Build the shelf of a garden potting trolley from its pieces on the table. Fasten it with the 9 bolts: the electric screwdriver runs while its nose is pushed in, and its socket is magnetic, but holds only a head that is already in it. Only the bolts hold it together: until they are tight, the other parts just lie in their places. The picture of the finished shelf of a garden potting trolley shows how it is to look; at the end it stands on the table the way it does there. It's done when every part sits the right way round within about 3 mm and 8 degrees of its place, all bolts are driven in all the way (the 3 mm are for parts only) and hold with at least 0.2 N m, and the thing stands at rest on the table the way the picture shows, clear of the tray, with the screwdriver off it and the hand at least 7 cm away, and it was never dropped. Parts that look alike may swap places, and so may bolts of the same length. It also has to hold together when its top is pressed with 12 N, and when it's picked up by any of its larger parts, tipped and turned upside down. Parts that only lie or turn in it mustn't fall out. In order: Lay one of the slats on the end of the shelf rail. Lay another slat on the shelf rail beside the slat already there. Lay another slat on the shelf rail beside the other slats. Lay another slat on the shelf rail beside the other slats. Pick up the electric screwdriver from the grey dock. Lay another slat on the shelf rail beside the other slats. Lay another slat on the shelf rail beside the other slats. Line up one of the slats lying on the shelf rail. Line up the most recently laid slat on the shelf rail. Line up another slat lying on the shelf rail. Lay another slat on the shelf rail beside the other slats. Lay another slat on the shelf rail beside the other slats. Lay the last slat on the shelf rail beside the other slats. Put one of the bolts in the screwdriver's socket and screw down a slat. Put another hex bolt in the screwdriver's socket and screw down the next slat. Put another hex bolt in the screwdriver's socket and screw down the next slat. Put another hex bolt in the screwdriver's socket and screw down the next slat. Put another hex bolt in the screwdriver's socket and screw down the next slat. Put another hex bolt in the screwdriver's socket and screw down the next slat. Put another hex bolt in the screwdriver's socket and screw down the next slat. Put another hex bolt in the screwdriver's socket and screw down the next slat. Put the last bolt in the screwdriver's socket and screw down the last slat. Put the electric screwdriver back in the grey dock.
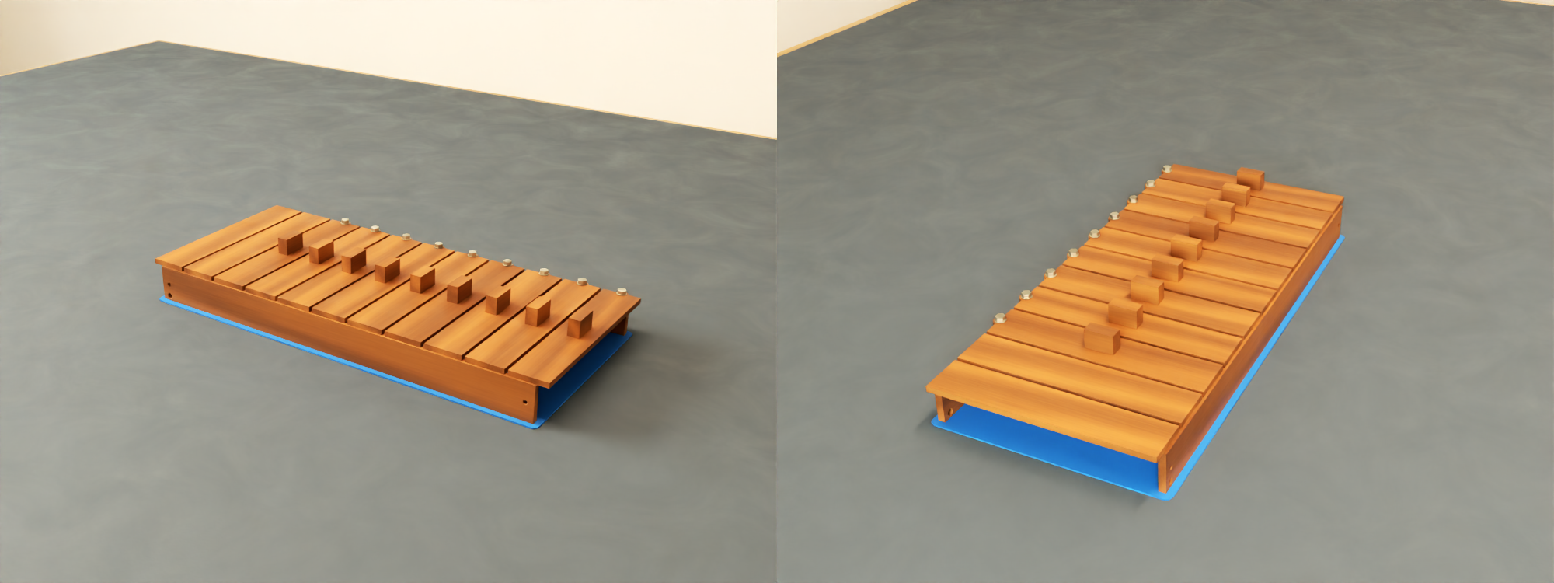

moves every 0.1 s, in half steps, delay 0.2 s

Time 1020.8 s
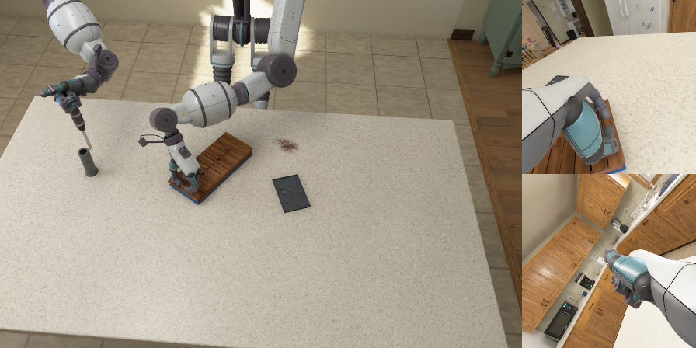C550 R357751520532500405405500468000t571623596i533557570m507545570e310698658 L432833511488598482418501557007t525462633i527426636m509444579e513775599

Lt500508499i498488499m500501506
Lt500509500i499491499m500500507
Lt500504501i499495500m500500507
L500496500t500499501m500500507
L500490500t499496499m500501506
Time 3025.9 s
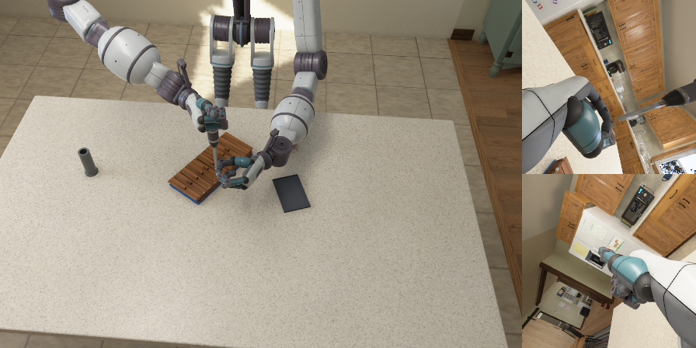C550 R482735497598498482482503402000t585617598i532544579m507542572e348702597 L462794498402482494495493600000t524451633i528435636m509446586e548798636

R498508498
R500504500 L500498500
hold
R500500502
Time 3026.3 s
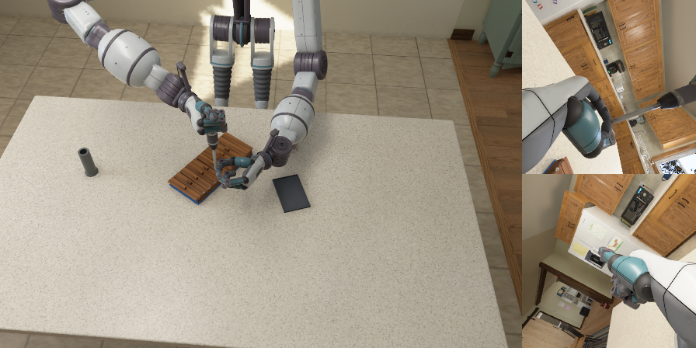C550 R481737497598498482482503402000t585617598i532544579m507542572e348704597 L462795498402482494495493600000t524451633i528435636m509446586e548798636

hold
R498502500
hold
hold
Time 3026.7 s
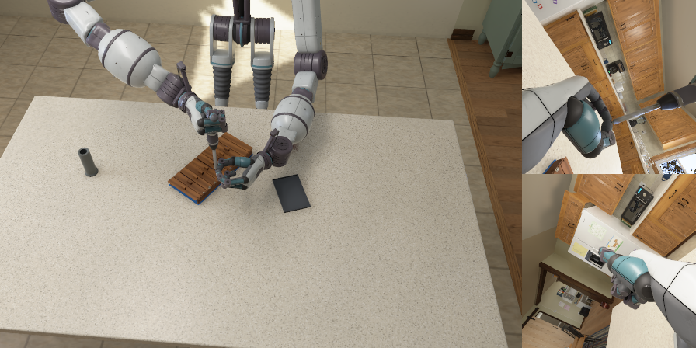C550 R481737497598498482482503402000t585617598i532544579m507542572e348704597 L462794498402482494495493600000t524451633i528435636m509446586e548798636

hold
hold
hold
hold
hold
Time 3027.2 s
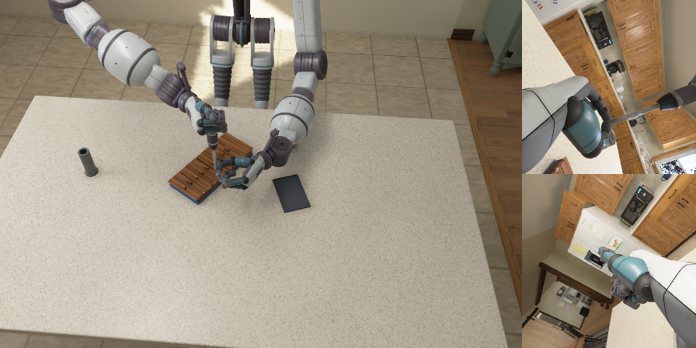C550 R481738497598498482482503402000t585617598i532544579m507542572e348704597 L462794498402482494495493600000t524451633i528435636m509446586e548798636

hold
hold
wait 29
Li501502499
hold
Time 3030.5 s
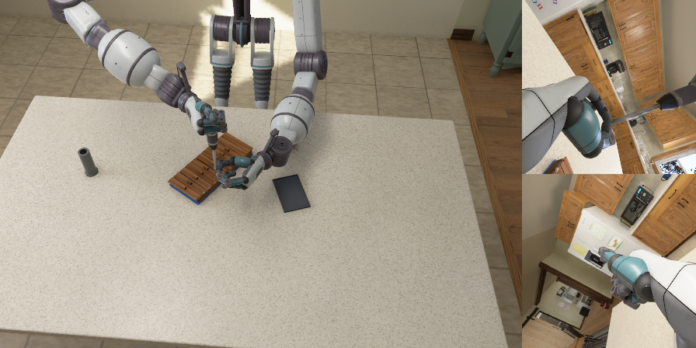C550 R481738497598498482482503402000t585617598i532544579m507542572e348704597 L462794498402482494495493600000t524451633i528435636m509446586e548798636

hold
hold
hold
hold
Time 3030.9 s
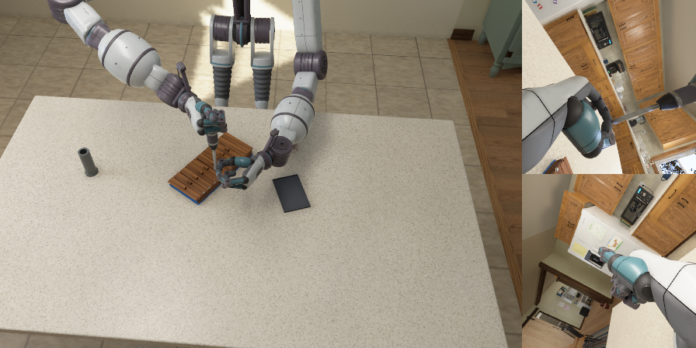C550 R481738497598498482482503402000t585617598i532544579m507542572e348705597 L462794498402482494495493600000t524451633i528435636m509446586e548798636

hold
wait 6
R500494500 Lt501498499
R500486500
R500482500
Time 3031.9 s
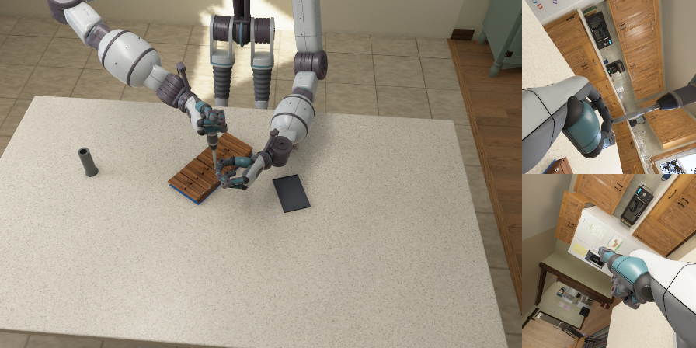C550 R481738497598498482482503402000t585617598i532544579m507542572e348705597 L462794498402482494495493600000t524451633i528435636m509446586e548798636

R500484502
R500490502 Lt500499500i500501499
Lm500500501
L500500500
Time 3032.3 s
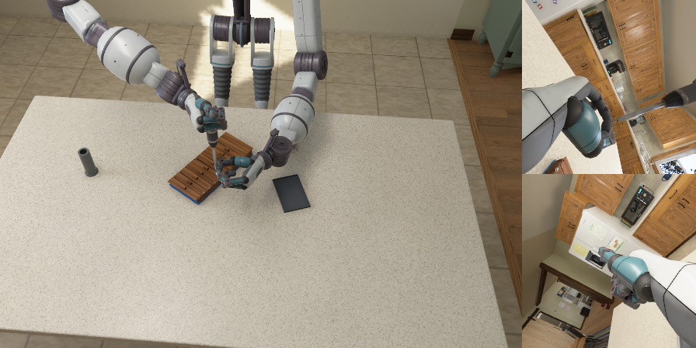C550 R481735497598498482482503402000t585617598i532544579m507542572e348703597 L462794498402482494495493600000t525450633i529436636m509446586e548798636

hold
Li500501499
hold
hold
hold
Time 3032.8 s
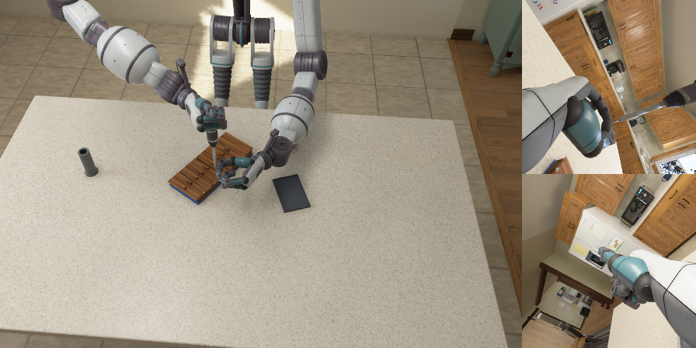C550 R481734497598498482482503402000t585617598i532544579m507542572e348702597 L462794498402482494495493600000t525450633i528436636m509446587e548798636

hold
hold
hold
hold
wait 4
